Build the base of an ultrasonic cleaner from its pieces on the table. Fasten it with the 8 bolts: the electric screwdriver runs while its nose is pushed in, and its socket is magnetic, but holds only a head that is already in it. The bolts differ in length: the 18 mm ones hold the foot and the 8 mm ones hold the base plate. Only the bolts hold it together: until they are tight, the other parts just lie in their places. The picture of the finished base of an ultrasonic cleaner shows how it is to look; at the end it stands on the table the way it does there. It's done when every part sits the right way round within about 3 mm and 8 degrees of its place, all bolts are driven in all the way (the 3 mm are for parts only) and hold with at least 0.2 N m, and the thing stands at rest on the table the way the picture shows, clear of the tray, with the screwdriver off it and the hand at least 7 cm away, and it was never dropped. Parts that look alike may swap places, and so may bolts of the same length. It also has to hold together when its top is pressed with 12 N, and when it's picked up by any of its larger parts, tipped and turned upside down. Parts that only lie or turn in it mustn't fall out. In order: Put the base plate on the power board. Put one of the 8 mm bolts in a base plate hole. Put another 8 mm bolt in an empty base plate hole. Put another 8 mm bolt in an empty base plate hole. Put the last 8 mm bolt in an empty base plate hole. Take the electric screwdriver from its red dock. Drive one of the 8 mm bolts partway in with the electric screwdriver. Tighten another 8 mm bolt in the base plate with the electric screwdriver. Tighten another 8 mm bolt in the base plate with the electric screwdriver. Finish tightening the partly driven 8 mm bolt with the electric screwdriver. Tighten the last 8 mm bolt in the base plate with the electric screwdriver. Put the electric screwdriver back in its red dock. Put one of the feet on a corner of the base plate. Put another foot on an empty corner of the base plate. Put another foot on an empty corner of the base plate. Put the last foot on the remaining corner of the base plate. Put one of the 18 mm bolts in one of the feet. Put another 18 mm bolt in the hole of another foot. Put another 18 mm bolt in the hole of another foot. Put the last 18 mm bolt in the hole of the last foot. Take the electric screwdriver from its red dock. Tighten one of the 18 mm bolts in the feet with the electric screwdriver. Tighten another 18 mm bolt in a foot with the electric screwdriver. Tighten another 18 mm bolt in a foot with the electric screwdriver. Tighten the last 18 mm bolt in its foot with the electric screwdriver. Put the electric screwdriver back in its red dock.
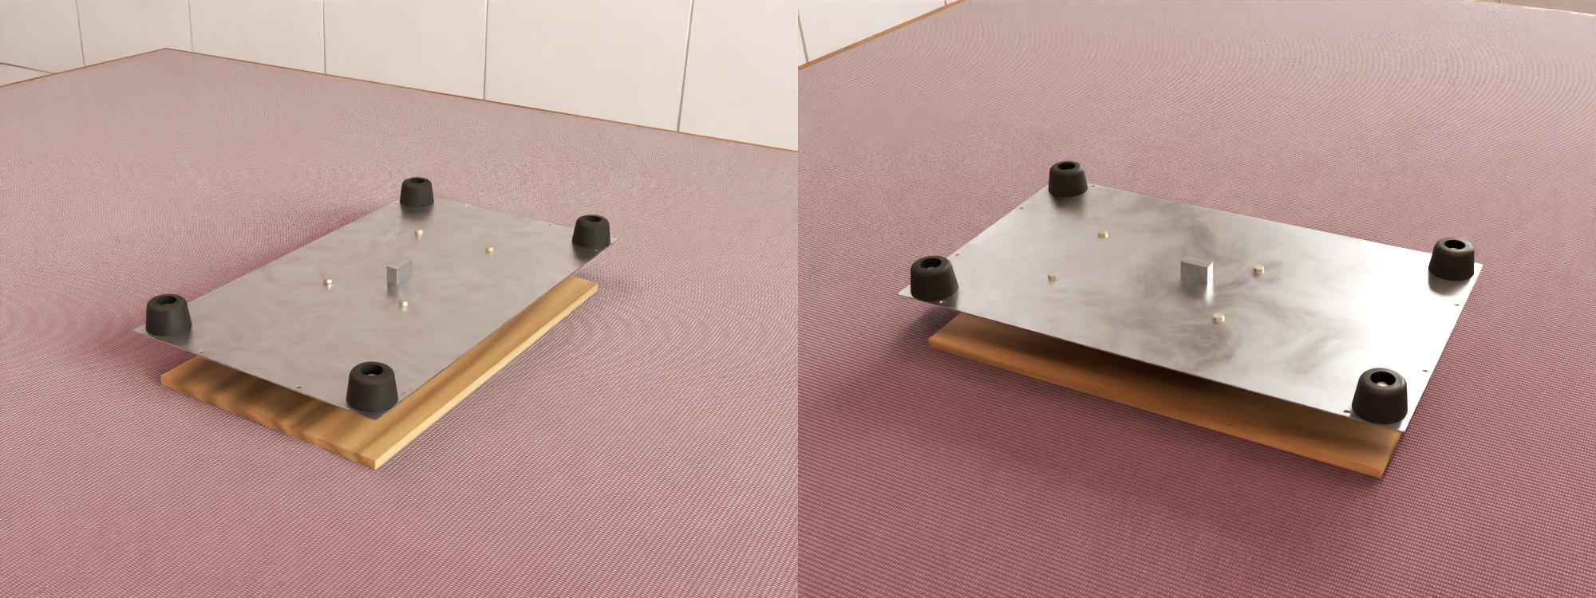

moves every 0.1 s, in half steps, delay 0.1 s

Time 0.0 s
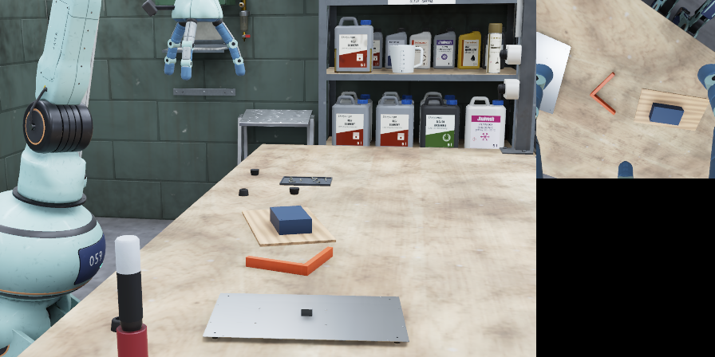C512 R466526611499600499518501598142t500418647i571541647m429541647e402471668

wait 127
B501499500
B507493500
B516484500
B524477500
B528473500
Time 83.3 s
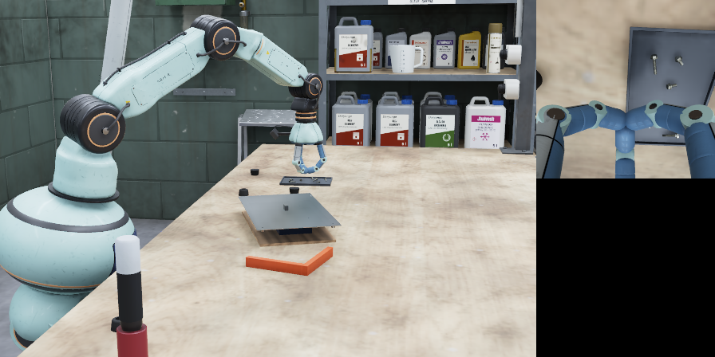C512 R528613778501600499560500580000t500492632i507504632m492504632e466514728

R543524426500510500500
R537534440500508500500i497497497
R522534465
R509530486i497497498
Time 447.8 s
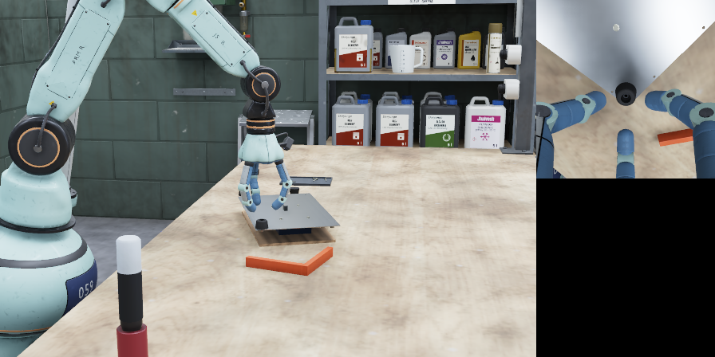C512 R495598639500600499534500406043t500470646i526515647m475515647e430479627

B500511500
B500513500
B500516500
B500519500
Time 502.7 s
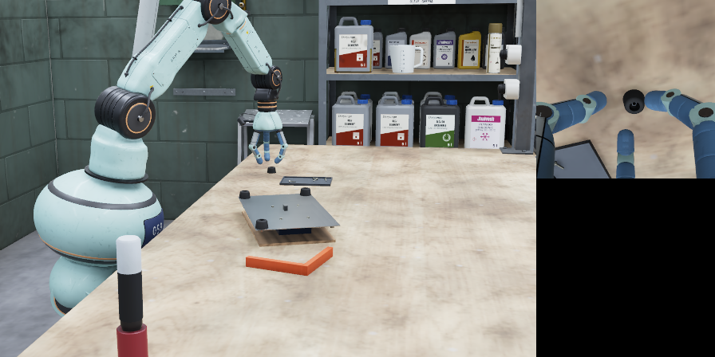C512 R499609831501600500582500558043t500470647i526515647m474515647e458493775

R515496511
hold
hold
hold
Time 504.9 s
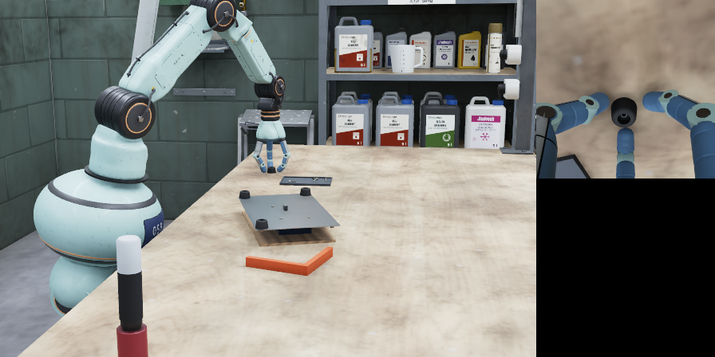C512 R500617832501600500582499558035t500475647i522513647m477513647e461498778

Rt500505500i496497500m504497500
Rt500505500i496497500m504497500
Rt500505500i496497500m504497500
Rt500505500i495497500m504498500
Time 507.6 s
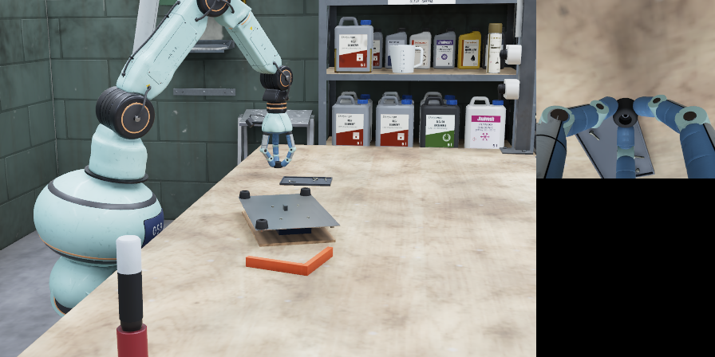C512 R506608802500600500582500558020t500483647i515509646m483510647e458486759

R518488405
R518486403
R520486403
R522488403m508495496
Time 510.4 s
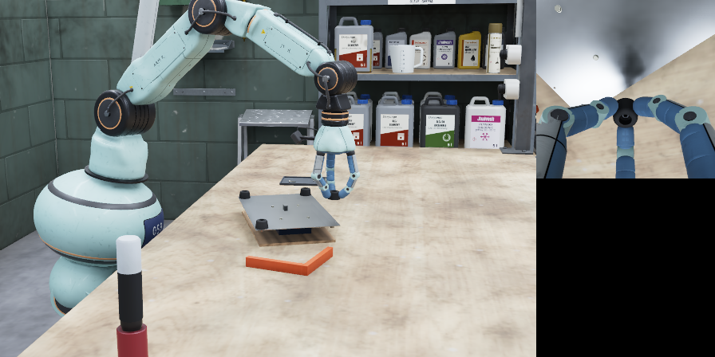C512 R535598656498600500582502557020t500483647i515508646m482510647e470504700

R513520431
R508518454
R505516472
R501508488i495497497
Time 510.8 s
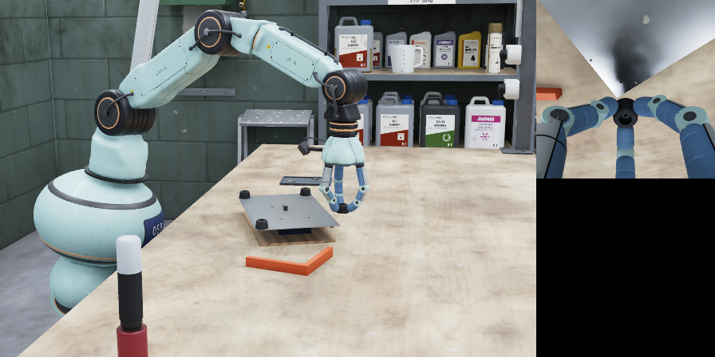C512 R538601643498600499582502557020t500483647i515508646m482510647e473513693

R500504496
Rt499507497
Rt499507497
hold
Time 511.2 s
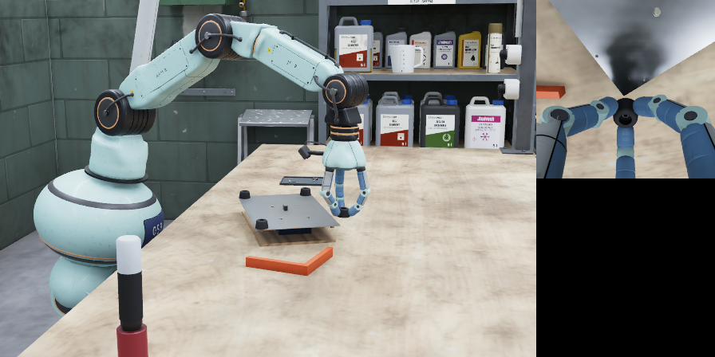C512 R538602642499600499582502557020t500483647i515508646m483510647e473513693

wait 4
Rt499506497
Rt499506497
Rt499506497
Rt499506498i494497498
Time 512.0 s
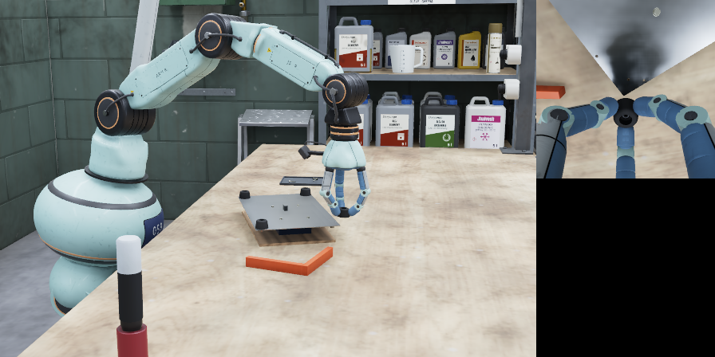C512 R538602642499600499582502557020t500483646i515508646m483510647e473513693

Rt499506498
R494502504t499506498
R488506509
R483512513t499506497
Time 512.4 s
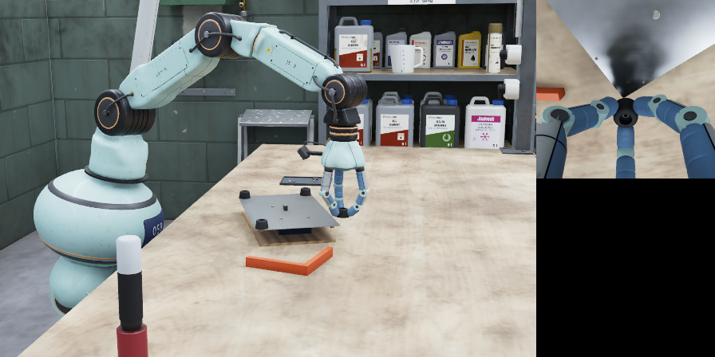C512 R537603643499600499582502557020t500483647i515508646m483510647e473512693

R479516515t499506497
R481516513t499506497
R486516509
R494514502t499506498
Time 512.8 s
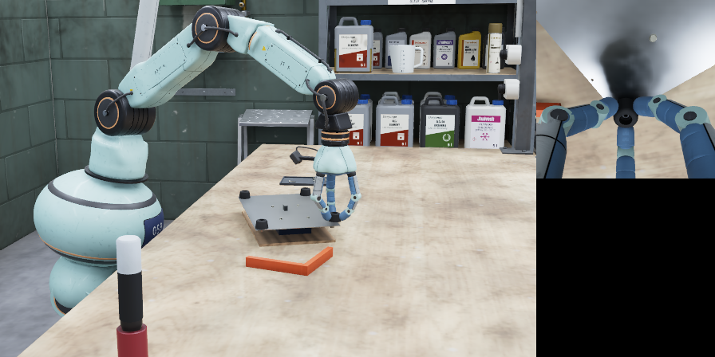C512 R533606645499600499582502557020t500483647i515509646m483510647e471508695

R498510500t499506498
Rt499506498
R498502500m508495497
Rt499506497
Rt499506497
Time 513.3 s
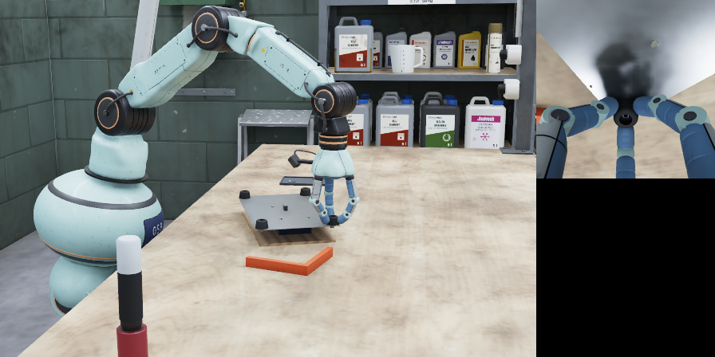C512 R532607645499600499582501557021t500483647i515509647m482511647e471509695

Rt499506497
Rt499506498
Rt499506498
Rt499506498
Rt499506497
Rt499506497
Rt499506497
hold
Rt500504498i496498498m506496497
Rt500501500i499499500m502499500
Rt500499500i501501500m499501500
Rt500497500i503502500m497502500
Rt500494500i505503500m495503500
Rt500487500i511506500m489506500
Rt500490500i509505500m492504500
Ri506503500m496502500
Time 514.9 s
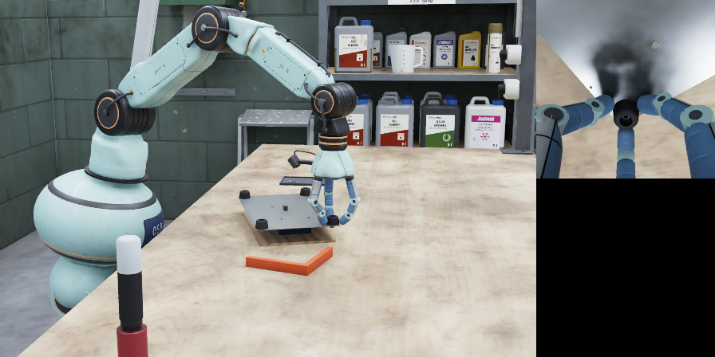C512 R532608645499600499582502557038t500474647i522513647m475515647e471509695

hold
Rm501499500
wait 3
R500494500
R500488502
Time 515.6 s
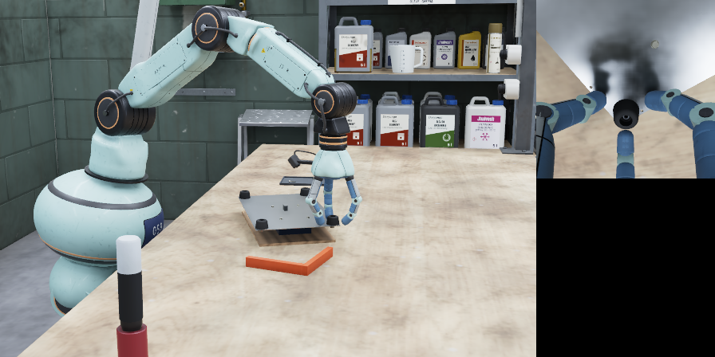C512 R532608646499600499582502557044t500470647i526515647m474515647e471509695

R500476502
R500468500
R500464498
R498468500
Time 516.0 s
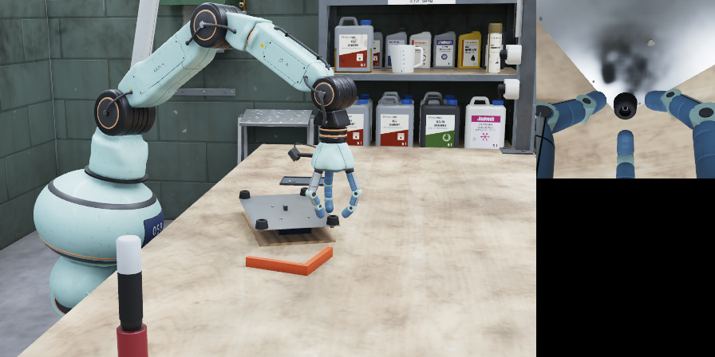C512 R532602646499600499582502557044t500470647i526515647m474515647e470506696

R500476500
R500486500
R500494498
hold
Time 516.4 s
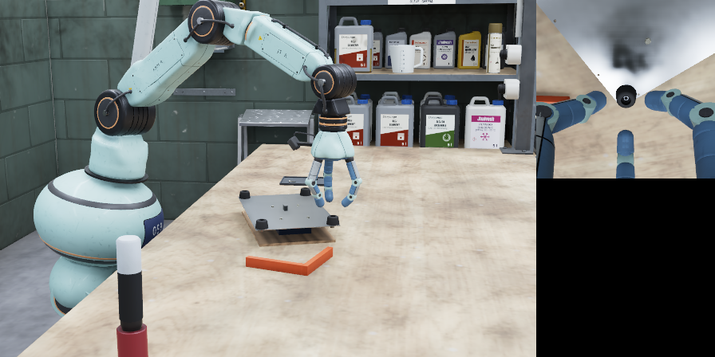C512 R532597646499600499582502557044t500470647i526515647m474515647e469505696

R500500500
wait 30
Rt500497501i502502501m498501501
Rt500485504i513508504m487507504
Rt500467504i529517504m471517504
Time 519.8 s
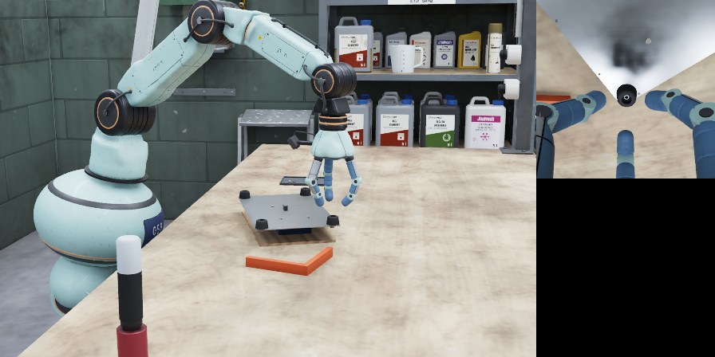C512 R532597645499600499582502557051t500466648i529517648m471517648e469505696

Rt500458500i537521500m462522500
Rt500465497i533519496m467519496
Rt500479496i521512495
Rt500489497
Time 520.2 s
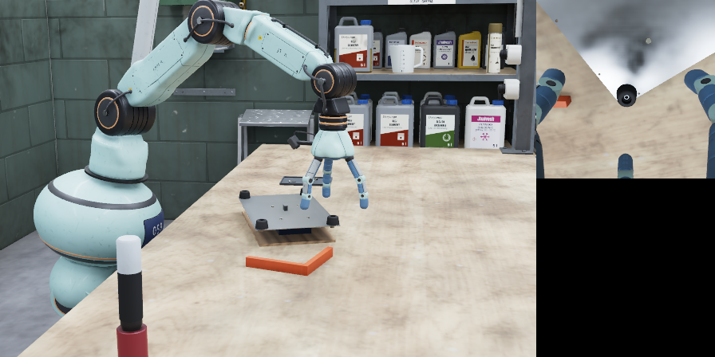C512 R532597645499600499582502557140t500422648i567539648m432539648e469505696

hold
Rt500497499
Rt500500499
Rt500501500
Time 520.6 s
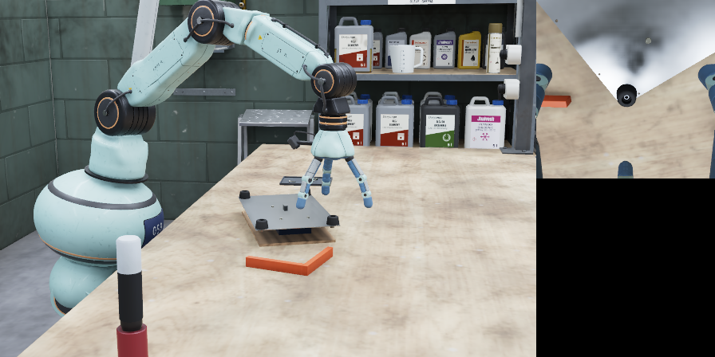C512 R532597645499600499582502557142t500418646i571541646m429541647e469505696

Rt500502500i499499500m501500499
R498500506500502500500t500513500i489494500m510494499
R497500516
R494500536500504500500t500511500i490494500m510494500
R490502554500506500500t500507500i491494500m510494500
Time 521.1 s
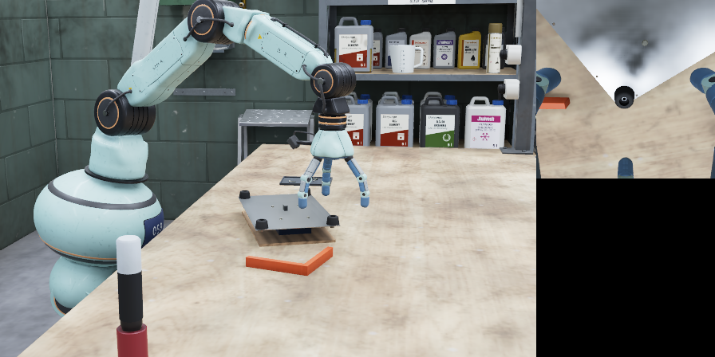C512 R532597648499600499583502556125t500430647i561535647m439535646e468502699

R489502573500508500500t500505500i490494500m511494500
R488500585500508500500t500505500i490494500m510494500
R488500593500508500500t500505500i490495500m510494500
R488502593502510500500t500507500i490494500m511494500
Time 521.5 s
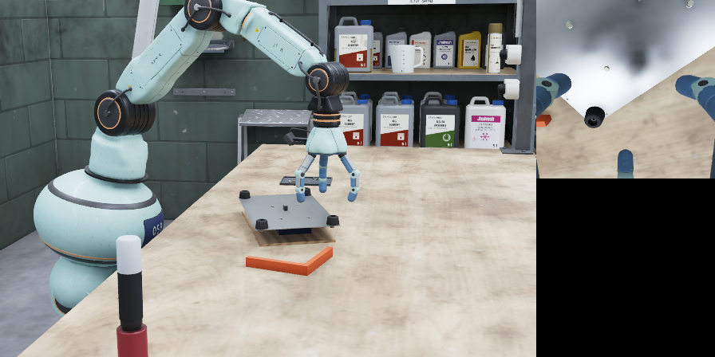C512 R529598665499600498586501551103t500436647i550529647m450528647e465494708

R486502595502510500500t500508500i490494500m511494500
R486502597500510500500t500509500i490494497m511494496
R488502597500510500500t500509500i490494492m510494491
R488502595502510500500t500509500i490494489m511494487
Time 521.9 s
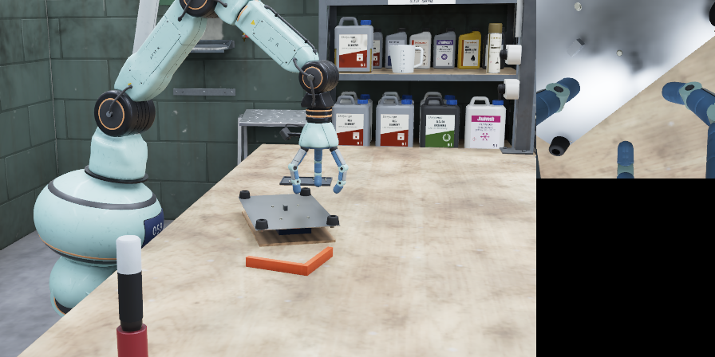C512 R527598688500600498590501544073t500448647i536521644m465520643e460487718

R486502593502510502500t500509499i490494489m510495490
R486504595502510502500t500512493i490495493m509495494
R488504597502510500500t500512489i491495496m509495498
R488502595502508500500t500512487i492495498m511493499
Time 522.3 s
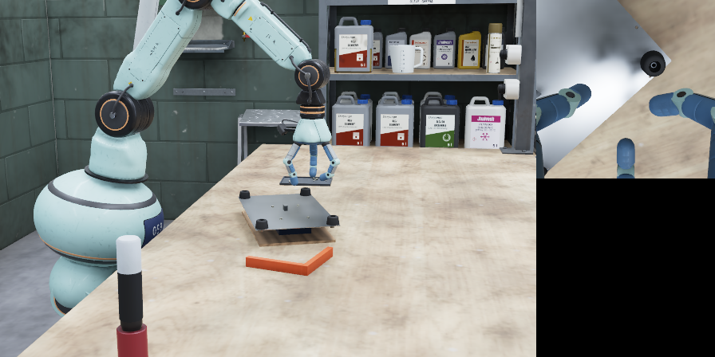C512 R524599706500600498593501538050t500460643i525515634m475514633e457483726

R486504597502510500500t500511492i490494500m509494500
R486506595502510500500t500509496i495497500m505497500
R486510593500510500500t500507499i495498500m503498500
R486512595500510500500t500505500i497498500
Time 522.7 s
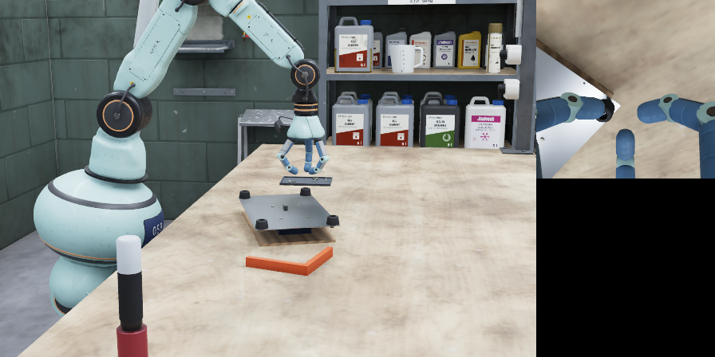C512 R521600727500600498595501531027t500473633i517509633m485509633e455481732

R486516597502508500500t500504500
R488522597502508500500t500507500
R490524595502510500500
R490522595502510500500t500505500
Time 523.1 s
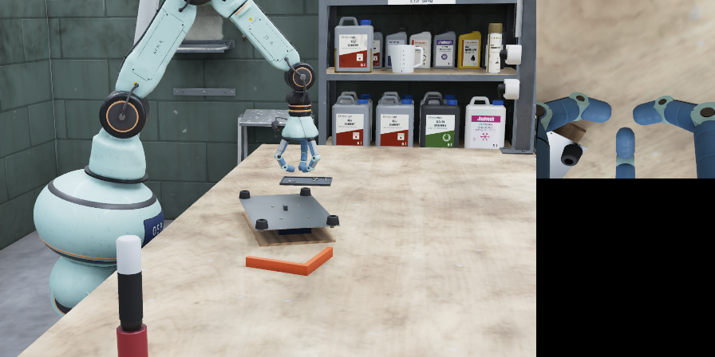C512 R519604748500600498597500524019t500480633i514508633m486508633e456482739

R488520595502510500500t500501499i498499498m502499498
R488518595502510500500t500502498i495497497m505497497
R488518595502510500500t500502500i500501500m500501500
R486516591502508500500i501501501m499501501
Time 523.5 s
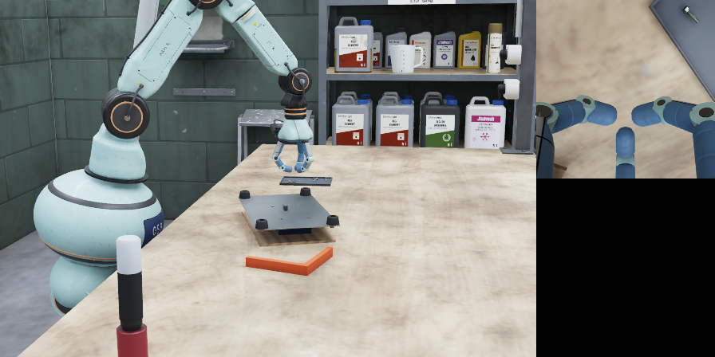C512 R516608769501600498599500516013t500483631i512506631m488506631e459485747

R486518583502508500500
R489516571502508500500
R493512556502506500500
R496508536
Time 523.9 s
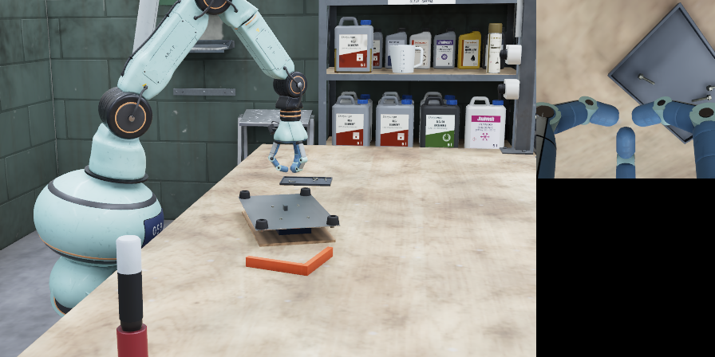C512 R514612786501600499599499510015t500484632i513508632m487508632e462488754

R497506518500502500500
R498502508
R500500502
hold
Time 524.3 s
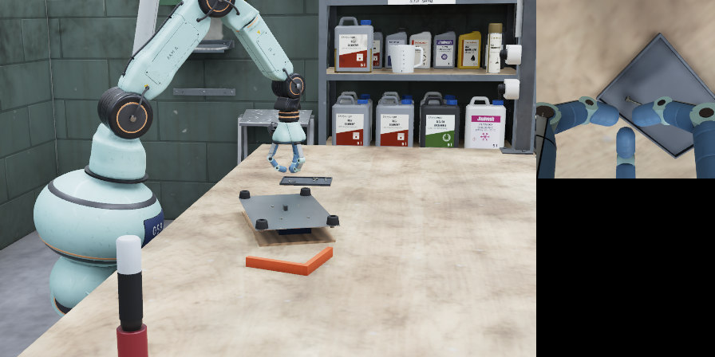C512 R513613790501600499600499509015t500484632i513508633m487508632e462489756

hold
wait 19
R500502500
R500508502
R498516504
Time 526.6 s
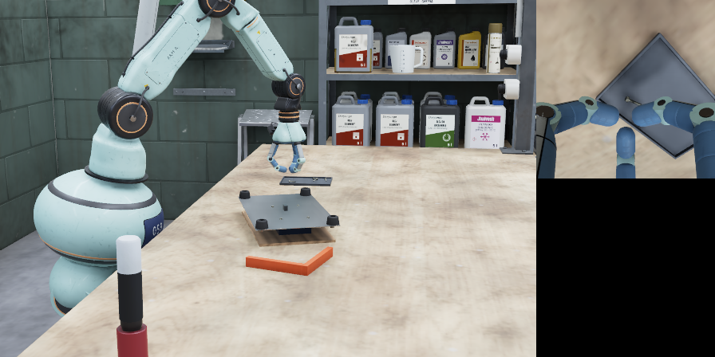C512 R513614790501600499600499509015t500484632i513508633m487508632e462489756

R496524504
R494530504502500502500
R496528502
R498522502
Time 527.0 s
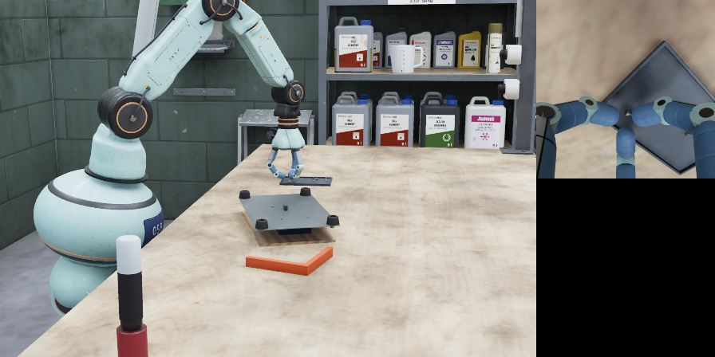C512 R512619791500600500600500509015t500484632i513508633m487508632e465492758

R500514502
hold
R500504500t500499501
hold
R500504500t500498502
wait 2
Rt500503502i496497500m504498500
Rt500503501
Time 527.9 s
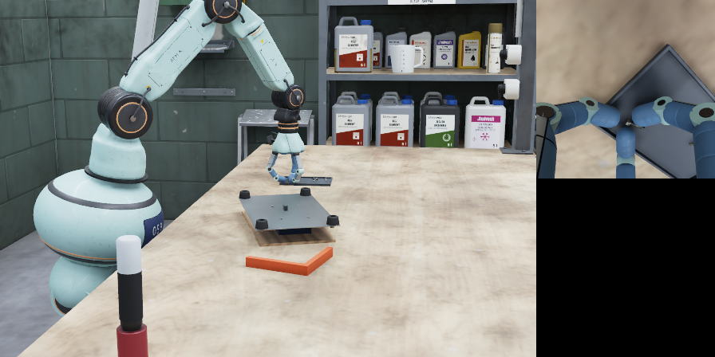C512 R512621791500600500600500509014t500485631i513508633m487508632e466493758

Rt500503501i496497500m504497500
Rt500504501i495498500m504497500
Ri495498500m504497500
Rt500504501i500501500m500501500
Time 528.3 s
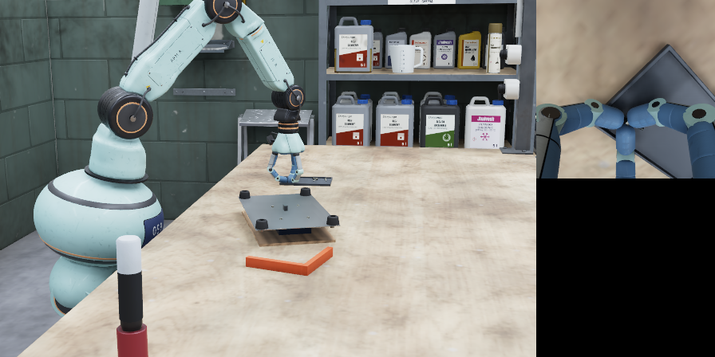C512 R512621791500600500600500509003t500491632i509505633m491505633e466493758

Rt500504501m499501500
Rt500501499i497498498m503499498
Rt500501498i493496496m507496496
hold
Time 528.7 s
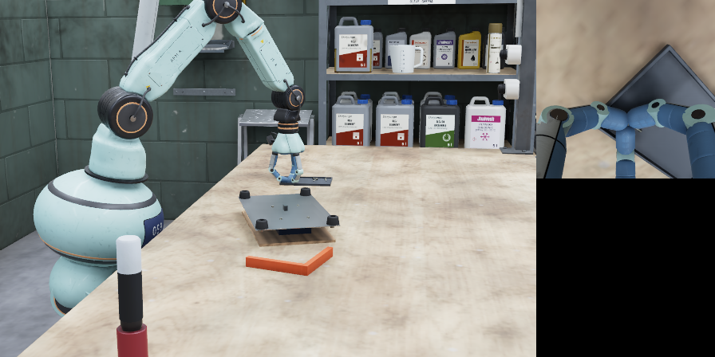C512 R512621791500600500600500509001t500494632i508505633m491505633e466493758

Ri494498497
Rt500502498m505498497
Rt500503498m506498497
hold
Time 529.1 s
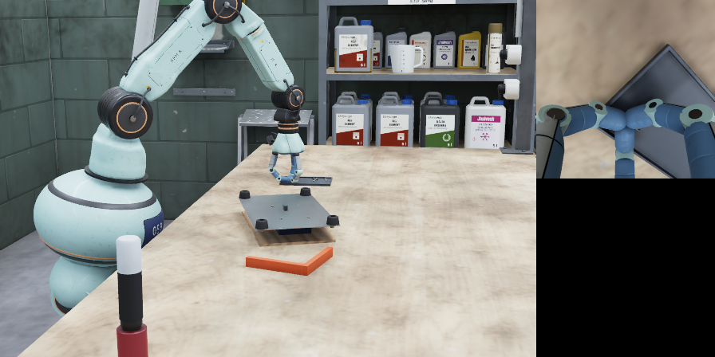C512 R512621791500600500600500509000t500493632i508503632m492504632e466493758

Ri494499497
hold
hold
R500500500m505498496
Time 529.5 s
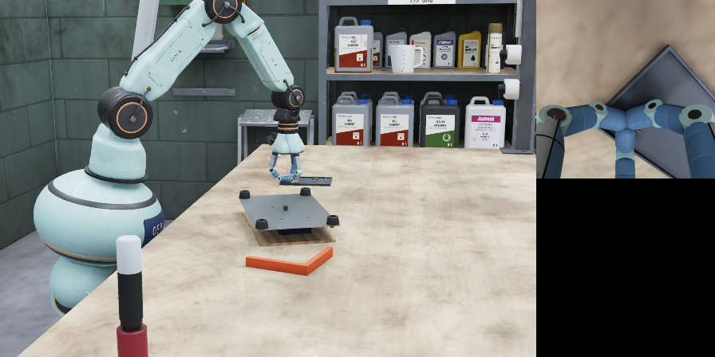C512 R512621791500600500600500509000t500493631i507503632m492504633e466493758

R500496500t500501499i496499498
R500492500
R500488500m504498497
R500482500
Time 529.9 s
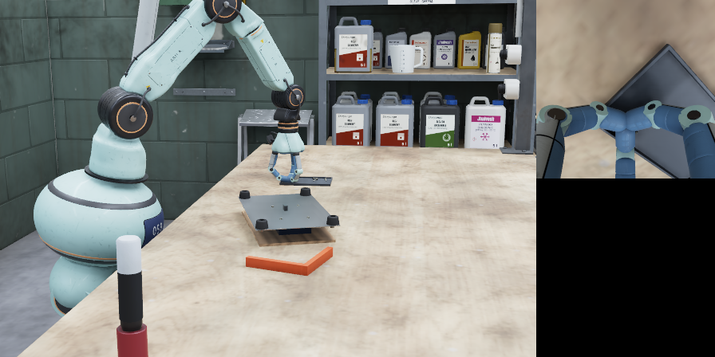C512 R512620791500600500600500509000t500493631i506503632m493504632e465492758

R500476500
R500478500
R502486500i497500499
R502494500
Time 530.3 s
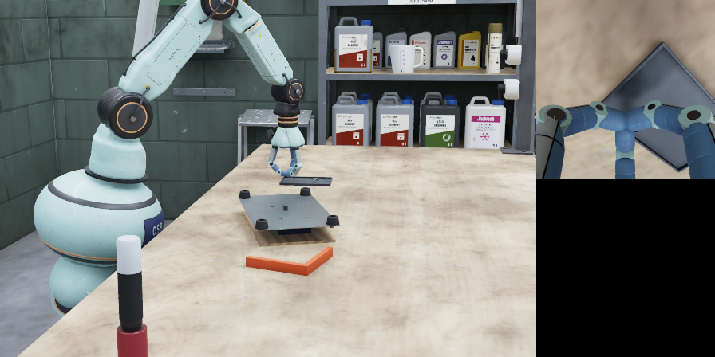C512 R512616791500600500600500509000t500493631i506503632m493504632e463490757

hold
hold
Rt500502499i497499499
Ri498499499
